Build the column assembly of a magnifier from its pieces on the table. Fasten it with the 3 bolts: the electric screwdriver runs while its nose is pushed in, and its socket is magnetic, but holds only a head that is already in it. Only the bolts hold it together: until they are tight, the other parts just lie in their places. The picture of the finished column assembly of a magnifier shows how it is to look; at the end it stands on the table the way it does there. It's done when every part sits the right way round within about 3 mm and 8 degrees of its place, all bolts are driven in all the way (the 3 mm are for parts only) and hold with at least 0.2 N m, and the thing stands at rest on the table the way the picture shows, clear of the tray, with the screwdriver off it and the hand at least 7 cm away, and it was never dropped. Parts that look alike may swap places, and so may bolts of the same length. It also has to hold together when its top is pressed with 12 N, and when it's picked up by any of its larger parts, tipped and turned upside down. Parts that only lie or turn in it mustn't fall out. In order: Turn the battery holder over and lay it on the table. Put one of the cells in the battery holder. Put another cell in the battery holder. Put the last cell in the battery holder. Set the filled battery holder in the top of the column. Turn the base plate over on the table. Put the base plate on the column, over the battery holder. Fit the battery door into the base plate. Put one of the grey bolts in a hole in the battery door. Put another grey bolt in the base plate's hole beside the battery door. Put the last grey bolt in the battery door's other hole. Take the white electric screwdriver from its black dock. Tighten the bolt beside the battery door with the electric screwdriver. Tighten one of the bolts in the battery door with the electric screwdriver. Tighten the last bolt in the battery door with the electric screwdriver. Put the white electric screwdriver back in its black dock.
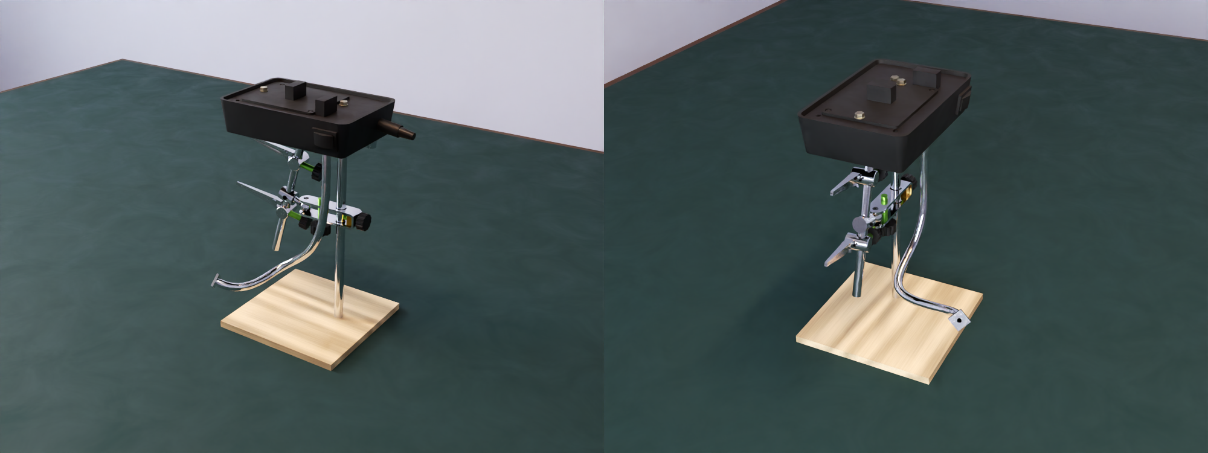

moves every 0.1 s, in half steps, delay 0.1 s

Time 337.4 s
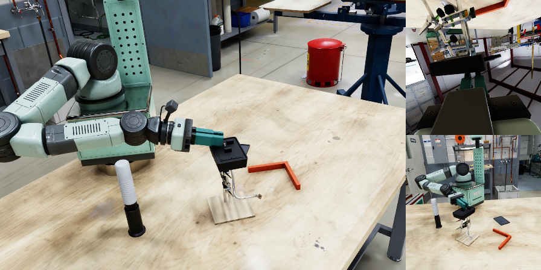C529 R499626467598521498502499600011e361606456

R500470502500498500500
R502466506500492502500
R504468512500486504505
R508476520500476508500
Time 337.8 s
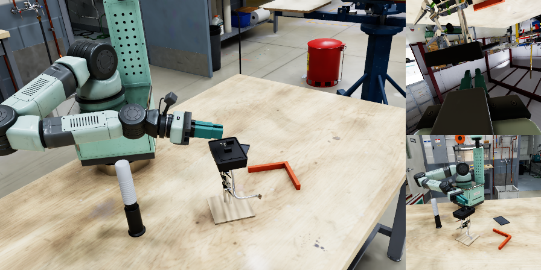C529 R499619468597522502498499600011e362595453

R510486528498464512500
R513492534496456514500
R513496538496450514503
R511498540496450514500
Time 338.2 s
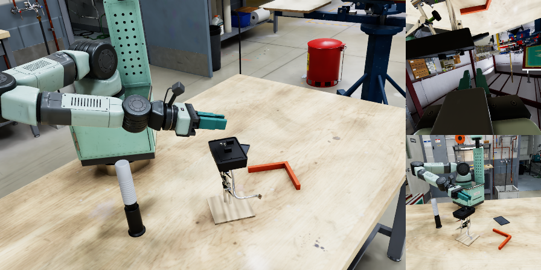C529 R501616475591531528471499596019e374567450

R509496540492450514500
R507498538490450514500
R505502536490450514505
R505508536490450512500
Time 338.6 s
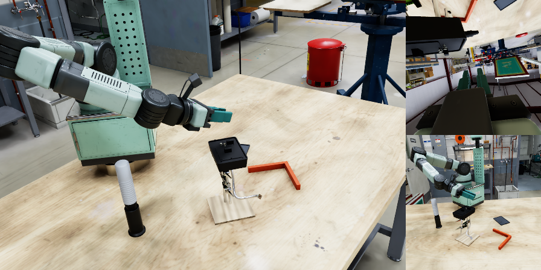C529 R503616483570542557437499578024e394548452

R503514536490450512500
R503518534488450510500
R503520532486450508505
R501522532486450508500e580504511
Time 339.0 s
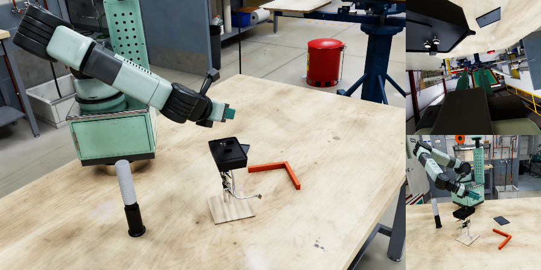C529 R504619491541553574413499549029e413544455

R501522532484452508503
R501520532484450506500
R501518530484450504500
R498520526484452502500
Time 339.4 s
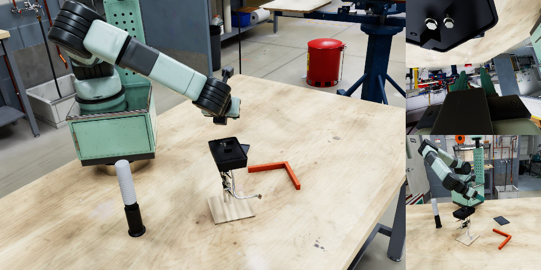C529 R504623497510563577401498514032e430545458

R498522528484450500505e566510523
R500520526484450498500
R500520526484450498500
R500522524484450496500
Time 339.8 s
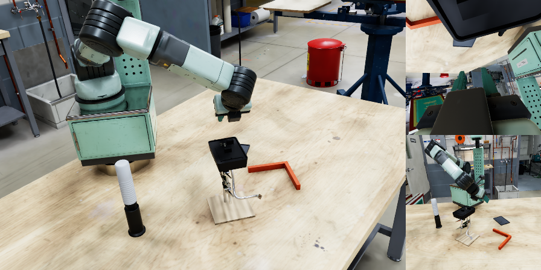C529 R504628503482572567403497477037e444547464

R500526522484452494500
R500530524484450492500
R500532522486450492500e547510531
R502534522486450492500
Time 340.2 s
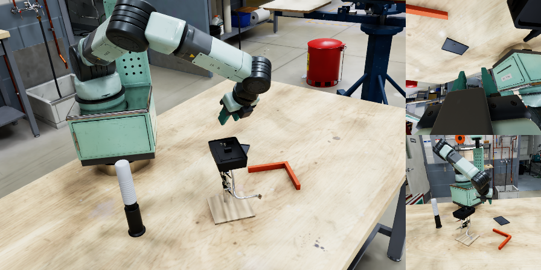C529 R504634508464580548418497443037e455548471

R502534522488452490500
R502534526488450488500
R504534524488450486500
R504536524490450486500e531506529
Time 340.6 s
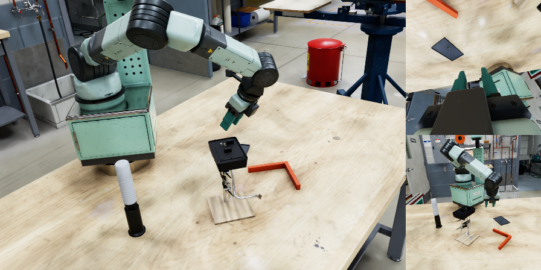C529 R504641513456586525444496417037e464549479

R504536522492450486500
R504534524494450484500
R504534524496452484500
R504534524496452484500
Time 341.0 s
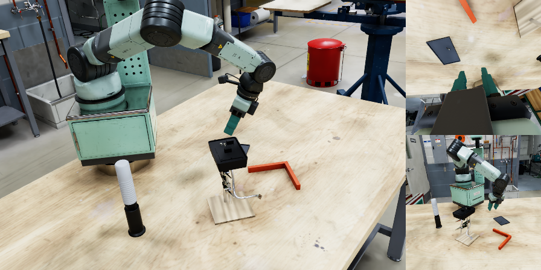C529 R505649519461592504479495402037e469549485

R506534526498450484500e516504520
R506534528500450482500
R504534528502452482500
R504534528502450484500
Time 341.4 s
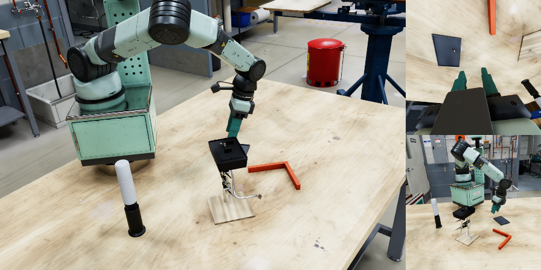C529 R506657524474596490515494401037e472550489

R504534528504452484500
R503534530506452484500e510512506
R502536526506456486500
R502538520504468490500
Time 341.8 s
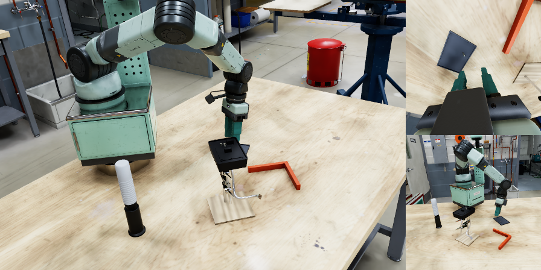C529 R507664531490599487549493413037e475552491

R500536514504478494500
R500532508502486496500
R500526504
R500518500
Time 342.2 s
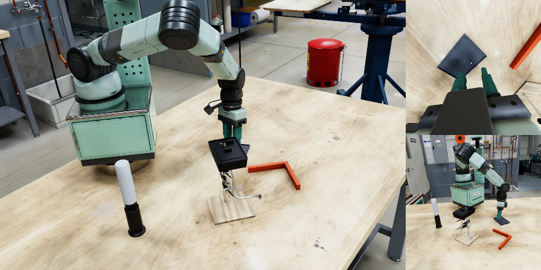C529 R507672533496599488561493421037e477556492

R502510500
hold
hold
hold
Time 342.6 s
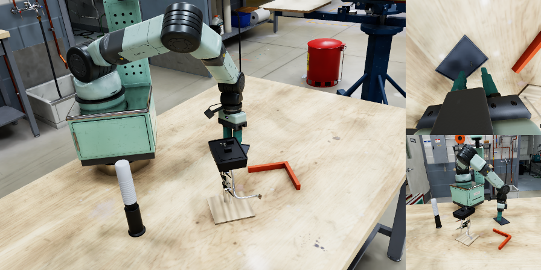C529 R507674533496599488561493421037e478557493

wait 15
R500502500500500500494
hold
R500502500
R498504500500502500494
R498508500500504500500
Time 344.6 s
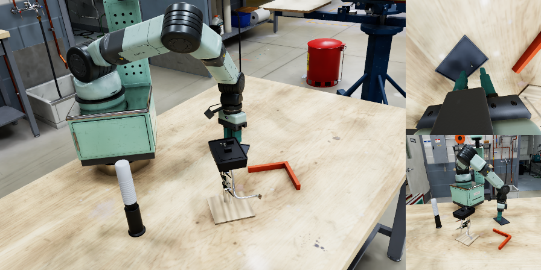C529 R507674533496599488561493421026e478558493

R498510500498506500494
R500512498498506498500
R500512498500504498494
R500510500500504500500
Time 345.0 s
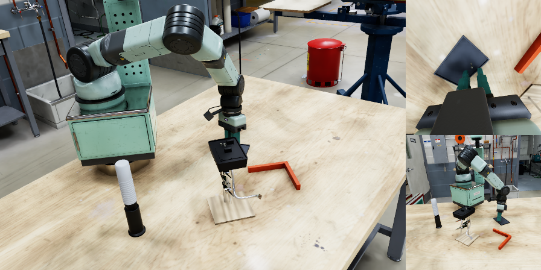C529 R507677533496599487557492419014e479559493

R500512500
R498514500
R498510500
R500506500
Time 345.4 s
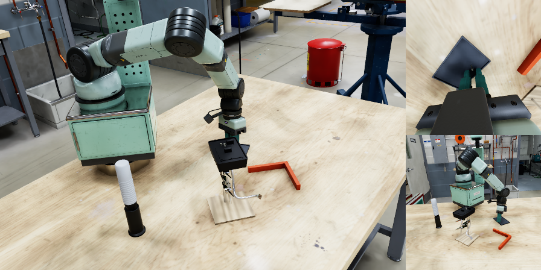C529 R507679533496599487557492418014e480561494

hold
R500502500
R500500500500502498495
hold
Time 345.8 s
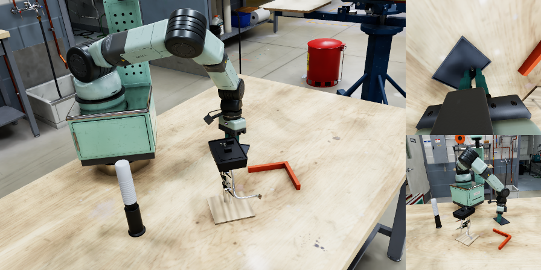C529 R507680533496599487556491418014e480561494

R500502500500500500500
hold
R500502500500500500497
hold
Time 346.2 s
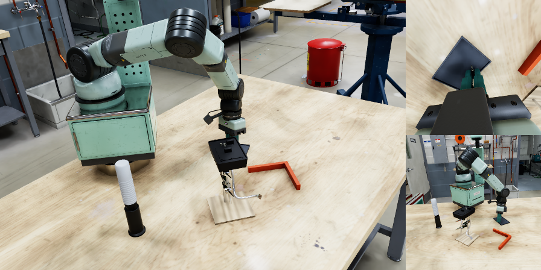C529 R507680533496599487556491417006e480561494

hold
hold
R500500500500500500497
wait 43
R500498500
R500494500
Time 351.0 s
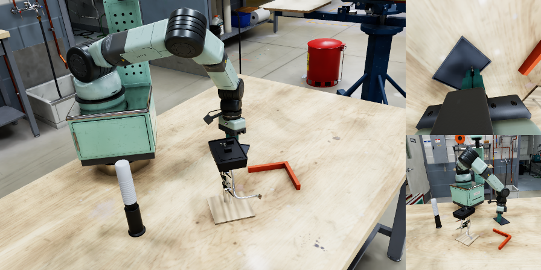C529 R507679533496599487556491417006e480561494

R500484498e494492494
R500474496
R498464488498508504500
R496456478496518508500
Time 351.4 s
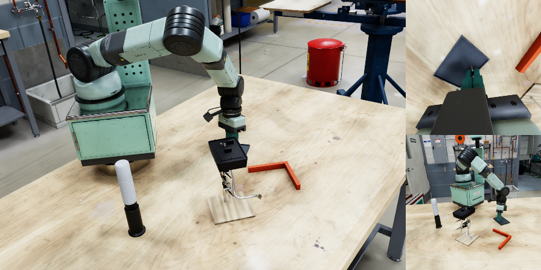C529 R507675533496599487555491417006e478557493

R493448464494530514500
R491444454492540518500
R489444450494544522500e476484474
R489440448496546524500
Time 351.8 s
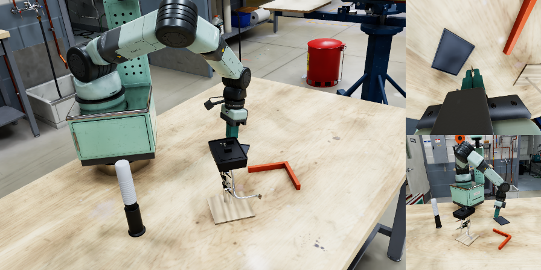C529 R505664524482597485535492407006e473552489

R487440448496546524500
R487444450498546524500
R489444448500546524500
R489444450502546522500e475498470
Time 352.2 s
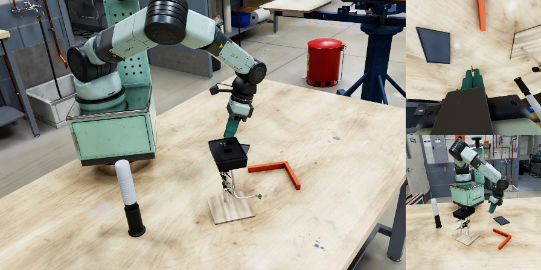C529 R502651513461592494501494400006e467549483

R491442452504546522500
R491442454506546522500
R493442454508546522500
R493446454510546522500
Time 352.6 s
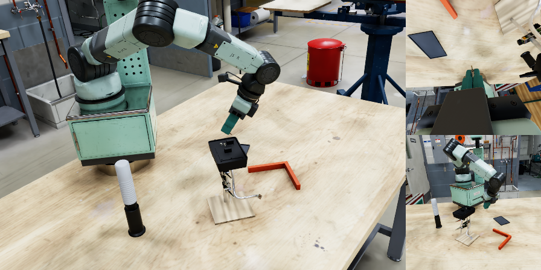C529 R501638503448584514468495406006e462548477

R493448454512546520500
R495450452514548518500e471516465
R495452454516548518500
R497456454516546516500
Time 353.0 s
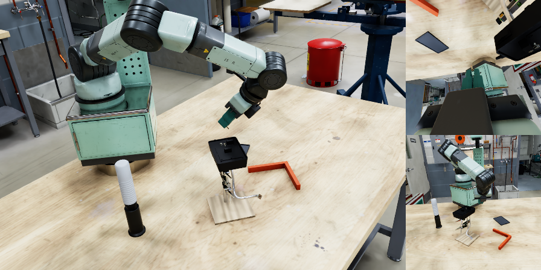C529 R500626492446574541437498422006e456551470

R499462454518546516500
R499470454520548514500
R501480454520548512500
R501488454520546510500
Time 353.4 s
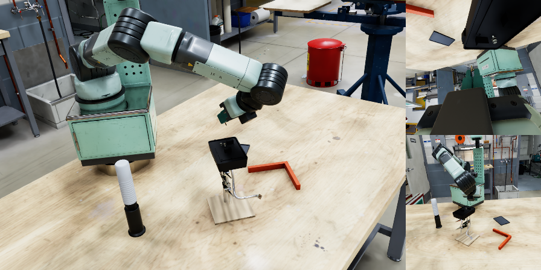C529 R499618483459561568414499449006e449555463

R503492454522546508500
R505494450522548506500e455538463
R505496450522548504500
R505496450522546502500
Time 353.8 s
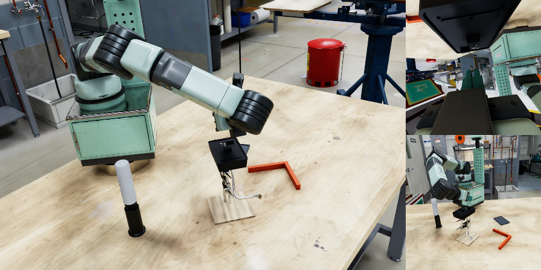C529 R500617472484546587402500482006e440563456

R505498450522546500500
R507500448522546498500
R507506448522546496500
R507512448520544494500
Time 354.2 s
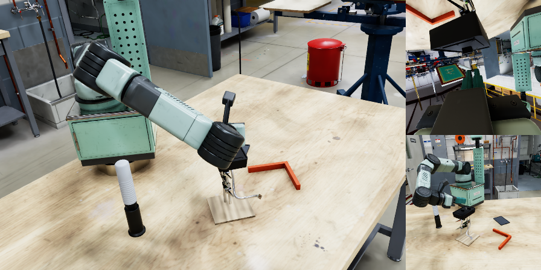C529 R502616461516531594401500517006e430569450

R505520460516536494500
R505526470512528496500
R504526482506516498500
R502526492
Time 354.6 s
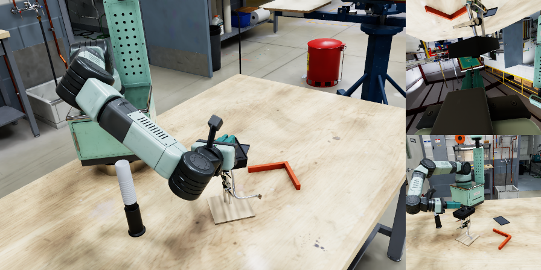C529 R503621453540520590408500540006e423575447

R500520498
R500514500500500500500
hold
hold
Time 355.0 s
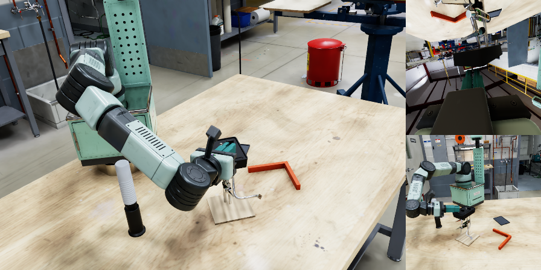C529 R503625452541519589409501541006e423577447

hold
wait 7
R502502500
R502504498498500498500
hold
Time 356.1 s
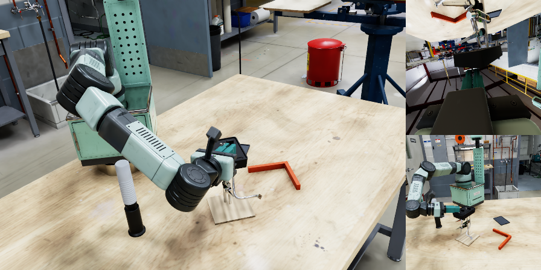C529 R503625452541519589409501541006e423578447

hold
hold
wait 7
R500500500498500498500
hold
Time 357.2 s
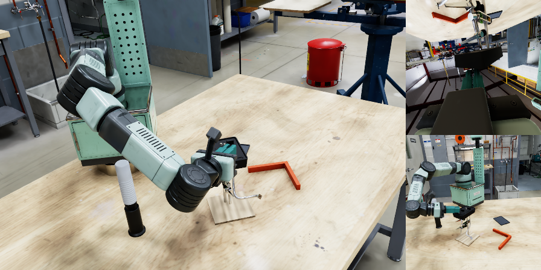C529 R503625452541520589409503541006e423577447

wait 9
R500502500
hold
R500502500
R500502500
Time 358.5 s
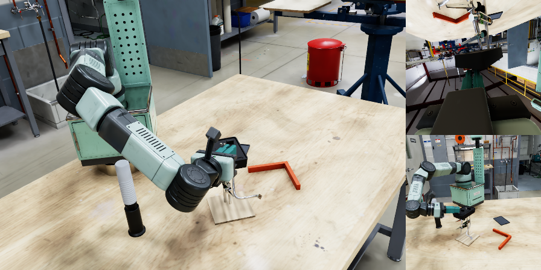C529 R503625452541520589409503541006e423578447

R500504500
hold
R500502500
R500502500
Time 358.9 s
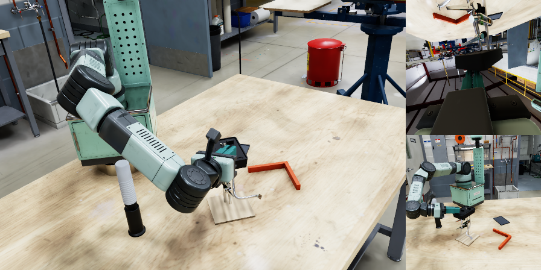C529 R503626452541520589409503541006e423578447

R500504500
hold
R500502498
hold
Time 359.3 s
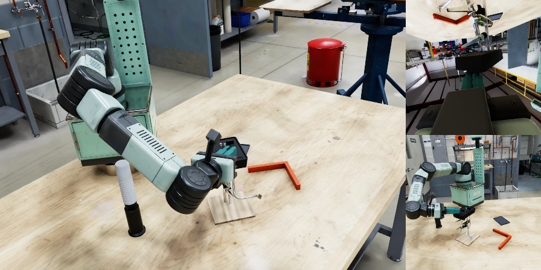C529 R503627452541520589409503541006e424578447

hold
hold
hold
hold
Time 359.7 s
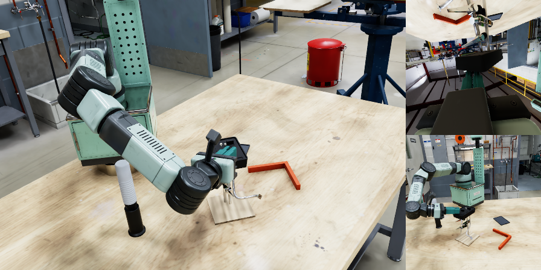C529 R503627452541520589409503541006e424579447

Re516484506
R500502500500500500505
hold
R500500500
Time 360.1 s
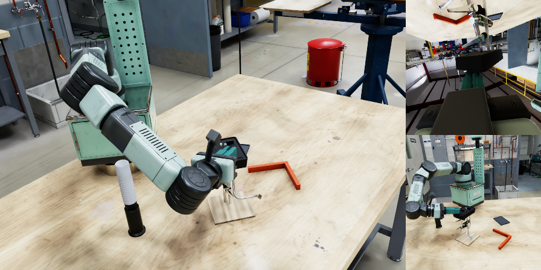C529 R503627452541520589409503541007e426577447

hold
hold
hold
hold
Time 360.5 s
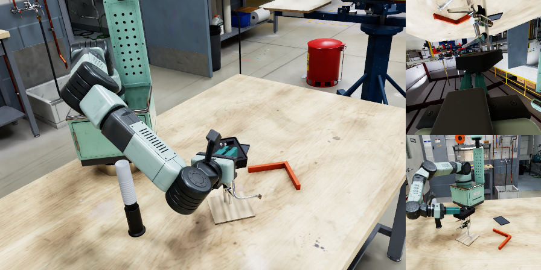C529 R503627452541520589409503541011e426577447

hold
hold
hold
hold
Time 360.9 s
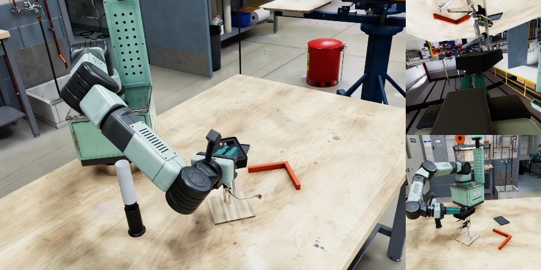C529 R503627452541520589409503541011e426577447

hold
hold
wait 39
R500498500
R498494500
